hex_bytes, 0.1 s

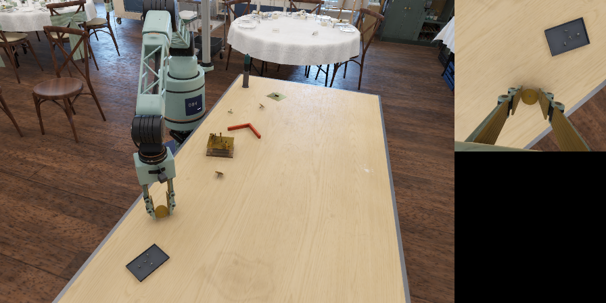R -219 830 760, 1 100 -4, -93 0 -38, 47. Base. Camera 867, 1 59 80, 100 -2 0

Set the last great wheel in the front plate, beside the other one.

8038007C0800800800C9B800800800
